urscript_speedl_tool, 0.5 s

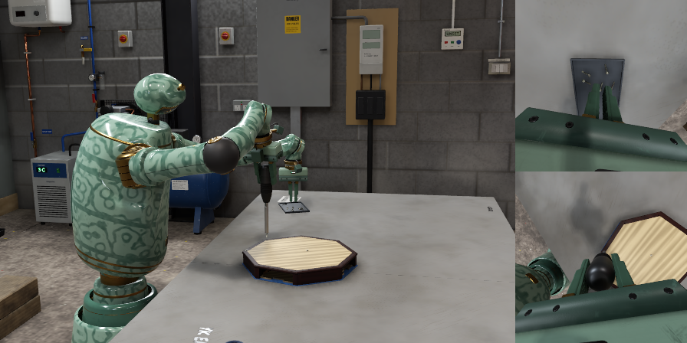R 20 383 1835, 12 97 23, 88 1 -47, 36. L 128 566 2338, -1 100 -2, -100 -1 6, 7. Base. Camera 1373, 0 19 98, 100 2 0

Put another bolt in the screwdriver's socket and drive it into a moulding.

speedl(in_tool([-0.004, -0.003, 0.010, 0.00, 0.00, 0.00]), a=5) # right
rq_move(195) # right
speedl(in_tool([-0.002, 0.005, 0.048, 0.00, 0.00, 0.00]), a=5) # left
rq_move(235) # left
set_base([0.000, 0.000, 0.000])
